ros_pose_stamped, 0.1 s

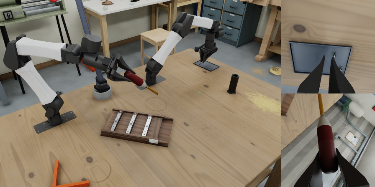R 321 -9 279, 74 62 -27, -35 69 63, 35. L 104 708 36, 1 1 -100, -100 5 -1, 15. Camera 1027 -463 782, -67 47 -58, 59 81 -2
right_pose: {position: {x: 0.3214, y: -0.0093, z: 0.2790}, orientation: {x: 0.007, y: 0.797, z: 0.391, w: 0.459}}
right_gripper: {position: 0.0348}
left_pose: {position: {x: 0.1044, y: 0.7078, z: 0.0362}, orientation: {x: -0.690, y: 0.724, z: 0.000, w: 0.008}}
left_gripper: {position: 0.0154}

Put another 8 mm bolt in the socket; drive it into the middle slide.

right_pose: {position: {x: 0.3216, y: -0.0092, z: 0.2793}, orientation: {x: 0.007, y: 0.797, z: 0.391, w: 0.460}}
right_gripper: {position: 0.0299}
left_pose: {position: {x: 0.0937, y: 0.7090, z: 0.0287}, orientation: {x: -0.695, y: 0.719, z: 0.002, w: 0.005}}
left_gripper: {position: 0.0125}
